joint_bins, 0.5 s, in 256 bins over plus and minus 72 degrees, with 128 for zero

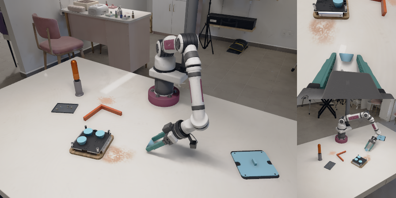R joints -45 61 85 -64 82 128, 356 149 782, 14 -71 -69, -98 -19 0, 54. Camera 973 529 1455, -71 -46 -53, -54 84 0

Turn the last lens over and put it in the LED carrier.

142 106 150 157 87 123 171
